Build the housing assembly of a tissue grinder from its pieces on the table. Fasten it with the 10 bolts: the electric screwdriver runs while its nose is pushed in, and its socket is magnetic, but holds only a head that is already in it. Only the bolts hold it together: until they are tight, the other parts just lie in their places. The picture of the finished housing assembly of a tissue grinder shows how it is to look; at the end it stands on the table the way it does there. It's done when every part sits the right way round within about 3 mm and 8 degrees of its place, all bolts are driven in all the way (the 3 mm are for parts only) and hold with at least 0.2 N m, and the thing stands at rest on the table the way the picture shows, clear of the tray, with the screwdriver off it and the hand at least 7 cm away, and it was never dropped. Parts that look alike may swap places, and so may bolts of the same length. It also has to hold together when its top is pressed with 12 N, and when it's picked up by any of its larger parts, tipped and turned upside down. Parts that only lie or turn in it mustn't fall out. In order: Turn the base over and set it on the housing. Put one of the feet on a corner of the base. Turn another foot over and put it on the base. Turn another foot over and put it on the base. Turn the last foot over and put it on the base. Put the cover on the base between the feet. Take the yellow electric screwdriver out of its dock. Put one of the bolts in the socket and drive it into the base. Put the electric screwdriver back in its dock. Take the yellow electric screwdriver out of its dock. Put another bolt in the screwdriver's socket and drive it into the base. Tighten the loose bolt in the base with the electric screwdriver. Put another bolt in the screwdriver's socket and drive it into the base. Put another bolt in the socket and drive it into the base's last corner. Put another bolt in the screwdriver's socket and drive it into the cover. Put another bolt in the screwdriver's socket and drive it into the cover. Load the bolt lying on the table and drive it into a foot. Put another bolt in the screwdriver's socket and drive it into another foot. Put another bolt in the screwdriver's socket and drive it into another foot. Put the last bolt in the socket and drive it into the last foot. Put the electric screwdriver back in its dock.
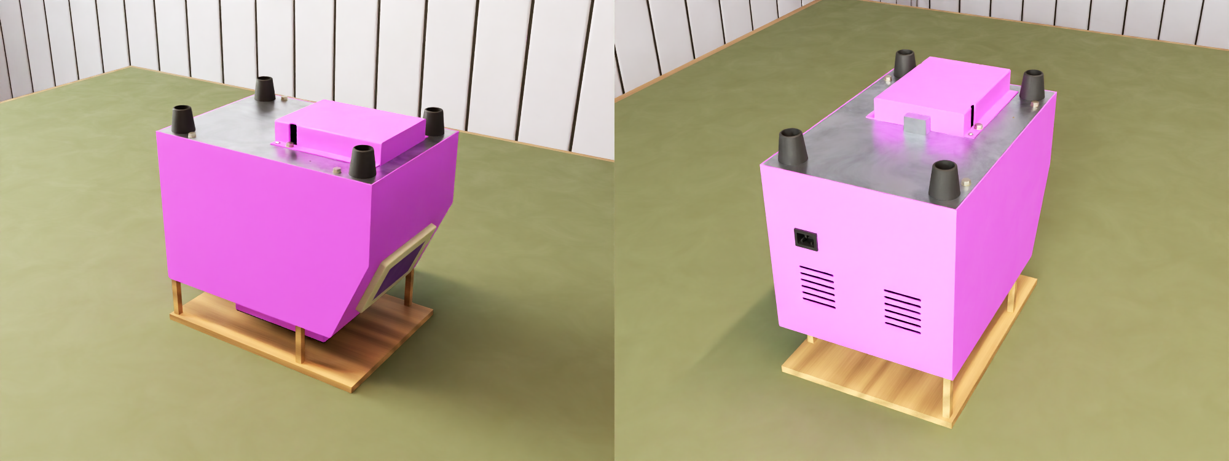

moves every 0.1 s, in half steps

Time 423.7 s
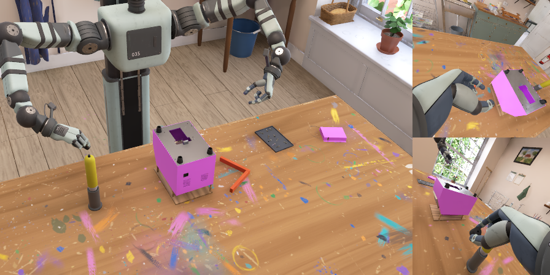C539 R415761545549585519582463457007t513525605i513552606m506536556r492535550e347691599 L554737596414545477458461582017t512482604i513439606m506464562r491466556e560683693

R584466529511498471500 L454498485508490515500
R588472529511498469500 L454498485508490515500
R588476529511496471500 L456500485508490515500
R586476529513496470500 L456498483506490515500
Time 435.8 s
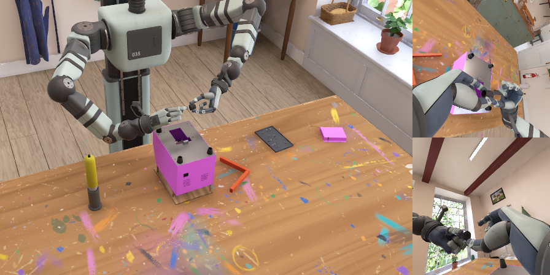C539 R493736569588500547534429438023t513515605i513563605m505537562r492534555e391724573 L504738576407511464467431564007t513475605i513449606m506463556r491465549e556683672

R440498468499502510500 L496502504510542465500
R436498465500502514500 L494504505508544461500
R436498463500504520500 L492504505504546459500
R436496463501504524500e432460519 L493504507500546460500
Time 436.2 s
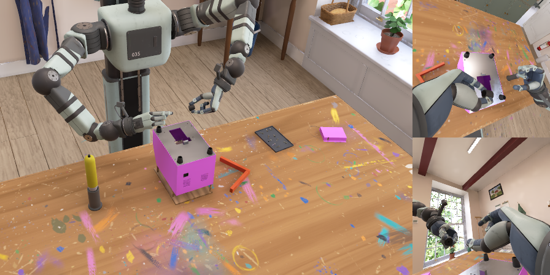C539 R480737560589510545540433437023t513515605i513563605m505537562r492534555e379717575 L504740578408538496470435570006t513475605i513449606m506463556r491465549e547675664

R436496463501502526500 L491502507498546460500e447470459
R434498463501502528500e442460524 L491504507494546460500
R436500463503504528500 L491506507490546461500
R437492460503504526500 L491502507486546461500
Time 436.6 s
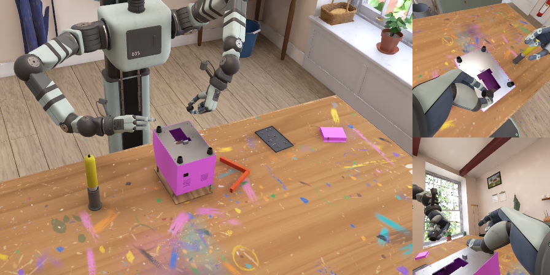C539 R466737552586527543550443435023t513515605i513563605m505537562r492534555e365708581 L502741579427564523479447582006t513475605i513449606m506463556r491465549e536667657

R438500462505504528500 L491506509484544464500
R438496462507504527500 L489504509482544464500
R438496462507504525500 L491506513478546466500
R438498462507502525500 L491506513474546469500
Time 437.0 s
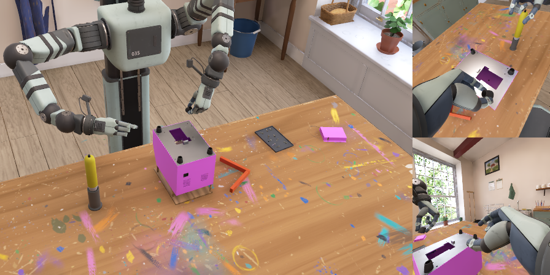C539 R452737543581541543558457431023t513515605i513563605m505537562r492534555e357702587 L501744581457584533497462593006t513475605i513449606m506463556r491465549e524661655

R440498464509502525500 L491506513471544473500t500493498
R440496462509504525500 L491508513469544473500
R440496462509504525500 L492508515467546475500
R438498462511502525500 L492508517468546479500
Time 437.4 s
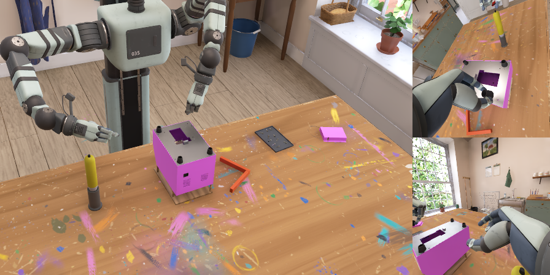C539 R440738535574551544563471428023t513515605i513563605m505537562r492534555e354698590 L500746583482595524519480596006t513475605i513449606m506463556r491465549e517656657

R437500460513502525500 L494512515468542483500
R439500460513502523500 L497518512470536487500
R446498466512502521500 L499524510479526492500
R453498473512502519500 L499526508487516495500
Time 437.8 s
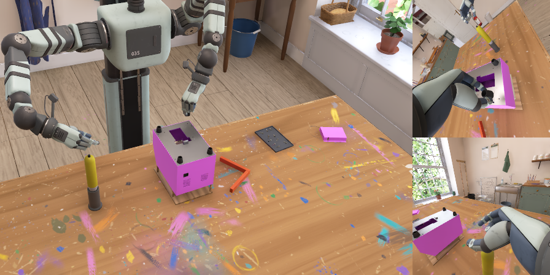C539 R425738525564559548565492424023t513515605i513563605m505537562r492534555e357695588 L499750585499600503547498588006t512475605i513449606m506463556r491465549e518655658

R464498480507502513500 L499524506492508497500
R474500487505502508500 L498518504
R487498495502500504500 L500510504
hold
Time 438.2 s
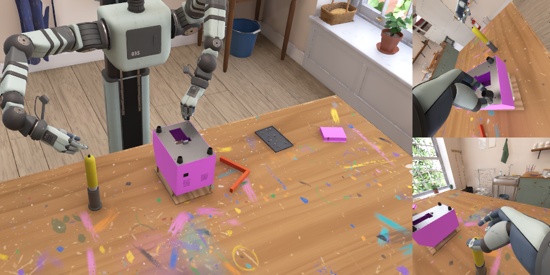C539 R418738521561561551564500423023t513515605i513563605m505537562r492534555e359695587 L499754585500600499550500587006t512475605i513449606m506463556r491465549e518657656

hold
Lt501494499
hold
hold
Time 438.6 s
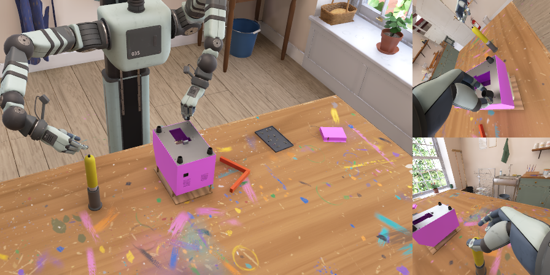C539 R419738521560561551565500424023t513515605i513563605m505537562r492534555e359695587 L499754585500600500550500587006t513475605i513449606m506463556r491465549e518657656

Lt501493498
hold
hold
hold
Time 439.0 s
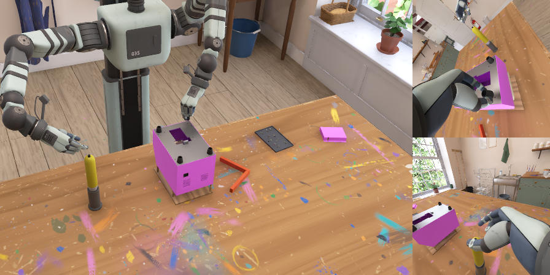C539 R419738521560561551565500424023t513515605i513563605m505537562r492534555e359695587 L499754585500600500550500587006t513475604i513449606m506463556r491465549e518657656

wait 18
Lt500494499
hold
hold
hold
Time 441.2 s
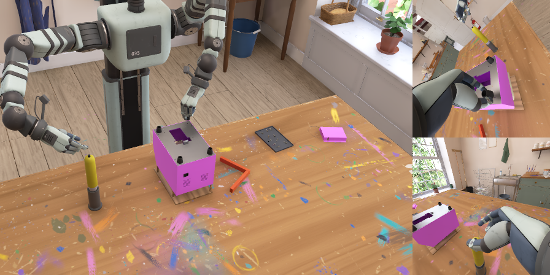C539 R419738521560561551565500424023t513515605i513563605m505537562r492534555e359695587 L499754585500600500550500587006t513475605i513449606m506463556r491465549e518657656

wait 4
Lt501493498
hold
hold
hold
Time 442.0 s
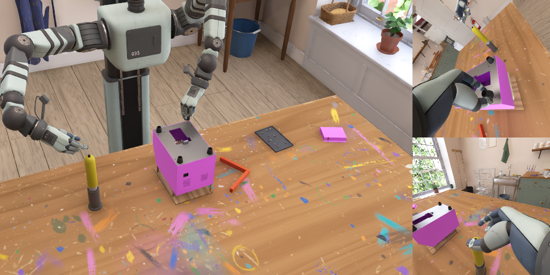C539 R419738521560561551565500424023t513515605i513563605m505537562r492534555e359695587 L499754585500600500550500587006t513475605i513449606m506463556r491465549e518657656

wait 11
L502504502
L502510502
R500498504 L502518500498500502500
L504522500
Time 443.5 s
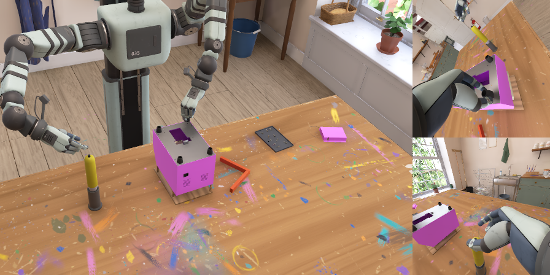C539 R418738521560561551565500424023t513515605i513563605m505537562r492534555e359695587 L499756585500600499550501587006t513475605i513449606m506463556r491465549e519658655

L504520502
L502514502t500495499i501506499
L500508502t500498499i500502499
Lt500501500i500500499
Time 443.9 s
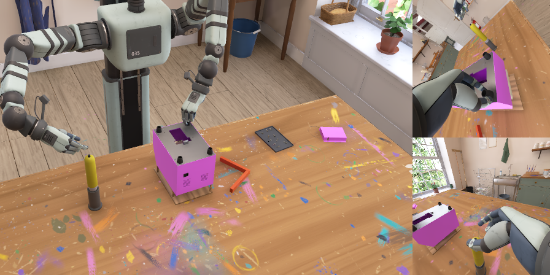C539 R418738521560561551565500424023t513515605i513563605m505537562r492534555e359695587 L500760585499600499550501587004t513474604i513451605m506463556r491465549e520660653

Li500497500
L500500504t500502500i499497500
Lt500502500i499497500
Lt500504500i499494500m500500503r500501503
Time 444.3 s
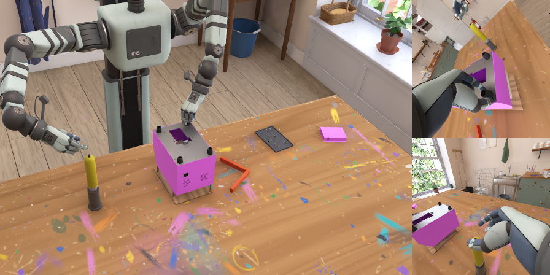C539 R418738521560561551565500424023t513515605i513563605m505537562r492534555e359695587 L500760585499600499550501587008t513476604i513447605m506463556r491465549e520660653

Lt500507500i500492500m500500504r500501504
Lt500507500i500493500m500500505r500501504
Lt500504500r500500503
Lt500501500i500498500
hold
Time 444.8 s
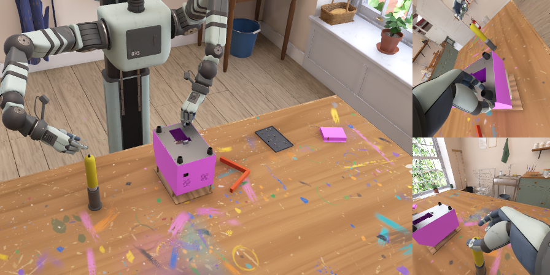C539 R418738521560561551565500424023t513515605i513563605m505537562r492534555e359695587 L500760585499600499550501587019t512483604i513439605m506464561r491466554e520660653

Lm500500501r500500501
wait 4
L500490502
L500476502
L500454504
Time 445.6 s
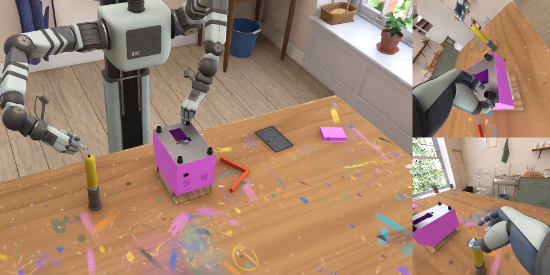C539 R418738521560561551565500424023t513515605i513563605m505537562r492534555e359695587 L500757585499600499550501587019t512483604i513438605m506464562r491466555e520659654

L500436504
L500436504
L500452504
L500474502
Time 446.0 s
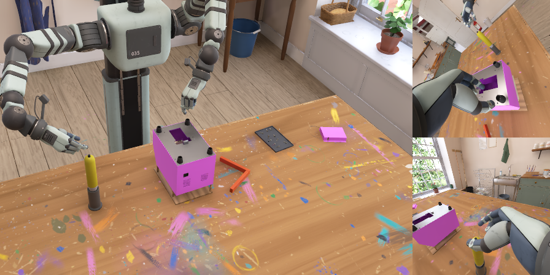C539 R418738521560561551565500424023t513515605i513563605m505537562r492534555e359695587 L499745585499600499550501587019t512483604i513438605m506464562r491466555e518653661

L502490502
hold
hold
hold
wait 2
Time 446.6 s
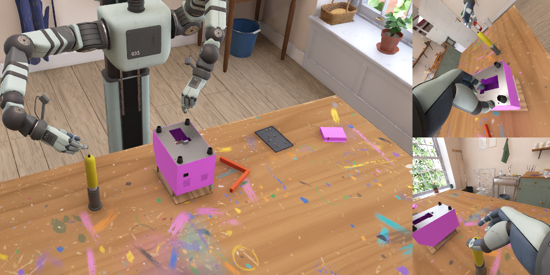C539 R418738521560561551565500424023t513515605i513563605m505537562r492534555e359695587 L500745585499600499550501587019t512483604i513438605m506464562r491466555e518653661

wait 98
Li500499500
Lt500505501i500493501m499500507r500501502
Lt500514501i502484501m498492524r500502516
Lt500522500i504480500m498469539r499484539
Lt500522498i505483499m498450533r498456543
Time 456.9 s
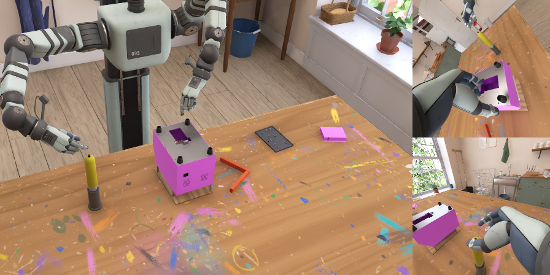C539 R418738521560561551565500424023t513515605i513563605m505537562r492534555e359695586 L500745585499600499550501587055t512501606i515420606m503446597r491461586e518653661

Li503488498m500462517r498444527
Lm501478502
Lm500490499r500484498
Lr500494499
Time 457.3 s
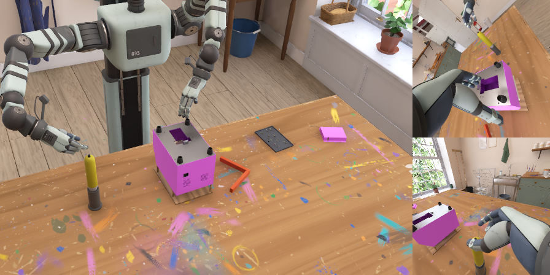C539 R418738521560561551565500424023t513515605i513563605m505537562r492534555e359695586 L500745585499600499550501587081t512510603i517411604m503413605r489413602e518653661

Lm500496500
Lr500498500
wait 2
B500504493
B501512480
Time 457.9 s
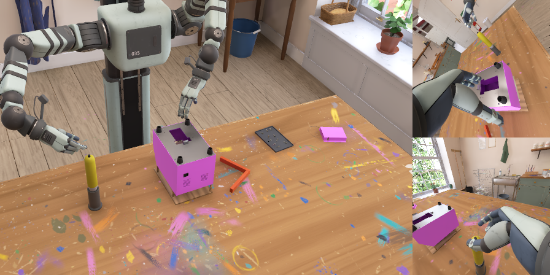C539 R418739521561561550564500423023t513515605i513563605m505537562r492534555e359695587 L499745585499600499551501586081t512510603i517411604m503410605r489410602e518653661

B503521464
B505529451
B506536440
B507540433
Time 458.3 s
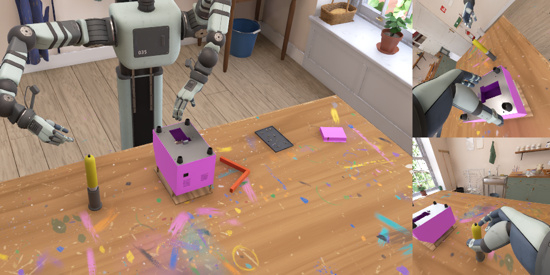C539 R406738530567561542553500415023t513515605i513563605m505537562r492534555e357695603 L496745581499600499562501578081t512510603i517411604m503410605r489410602e525653654

B507542429
B507542428
B507539432
B506535440
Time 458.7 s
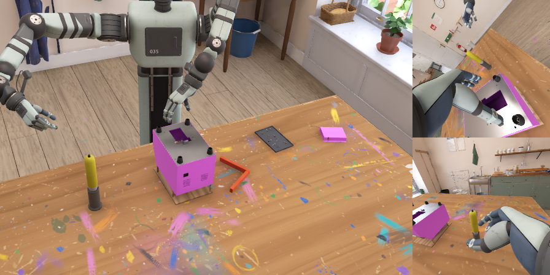C539 R390738547575561525532500405023t513515605i513563605m505537562r492534555e359695627 L489745575499600499579501562081t512510603i517411604m503410605r489410602e533653641

B504529451
B503521464
B502513478
L498498502
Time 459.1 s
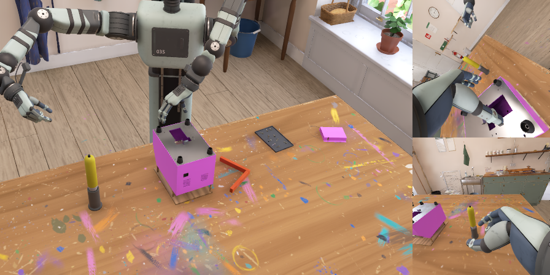C539 R385738554577562517522500403023t513515605i513563605m505537562r492534555e362695639 L486745574499600499584501554081t512510603i517411604m503410605r489410602e537653633

hold
hold
hold
hold
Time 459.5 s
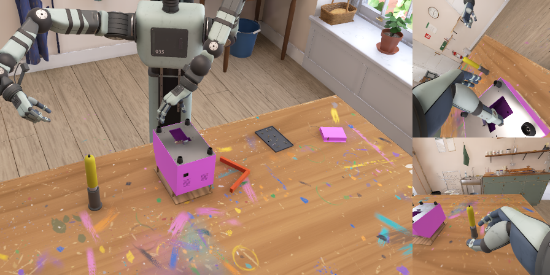C539 R384739554577561518523500403023t513515605i513563605m505537562r492534555e362695639 L485745574499600499584501554081t512510603i517411604m503410605r489410602e537653633

hold
hold
hold
hold
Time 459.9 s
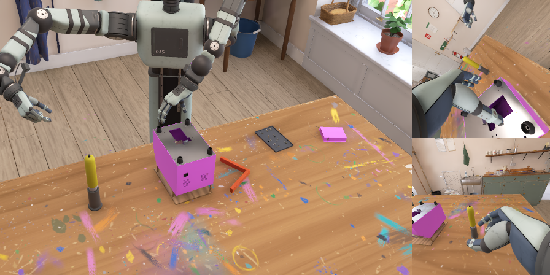C539 R385738554577561518523500403023t513515605i513563605m505537562r492534555e362695639 L486745574499600499584501554081t512510603i517411604m503410605r489410602e537653633

hold
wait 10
L504500504
L513502507500498500500
L527504511500496500500
